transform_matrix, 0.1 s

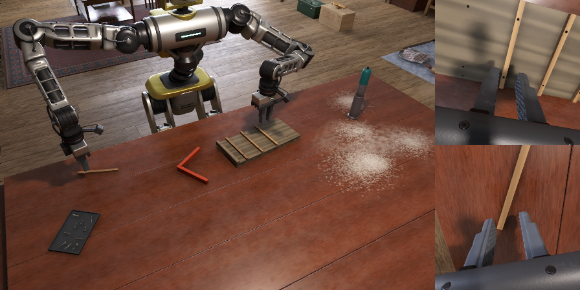R 252 -478 51, -6 2 -100, 98 19 -6, 30. L 346 196 92, 0 0 -100, 12 -99 0, 22. Base. Camera 1241 -427 880, -69 32 -65, 43 90 -1
right matrix: -0.189 0.980 -0.061 0.252 0.981 0.191 0.017 -0.478 0.029 -0.057 -0.998 0.051; gripper: 0.030
left matrix: 0.992 0.123 0.001 0.346 0.123 -0.992 0.001 0.196 0.001 -0.001 -1.000 0.092; gripper: 0.022
base: 0.000 0.000 0.000

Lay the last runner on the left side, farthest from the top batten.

right matrix: 0.114 0.993 -0.017 0.245 0.993 -0.114 0.011 -0.488 0.009 -0.018 -1.000 0.045
